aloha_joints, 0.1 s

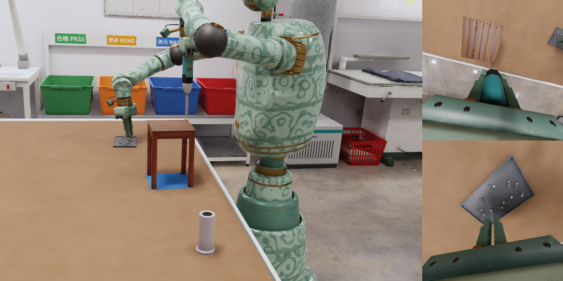R joints 84 35 -104 63 -106 84 33, 544 -278 50, -14 8 -99, -52 -85 0, 7. L joints 106 29 -74 118 -120 131 46, 363 91 365, -1 0 -100, 2 -100 0, 34. Torso joints 324. Base. Camera 620 1620 588, -21 -94 -28, -98 21 5
[1.858, 0.509, -1.291, 2.064, -2.095, 2.288, 0.801, 0.31, 1.468, 0.611, -1.815, 1.094, -1.843, 1.467, 0.578, 0.07, 0.324, 0.000, 0.000, 0.000]

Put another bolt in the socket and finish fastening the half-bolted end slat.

[1.858, 0.510, -1.291, 2.065, -2.095, 2.288, 0.801, 0.00, 1.468, 0.611, -1.815, 1.094, -1.843, 1.467, 0.578, 0.08, 0.325, 0.000, 0.000, 0.000]
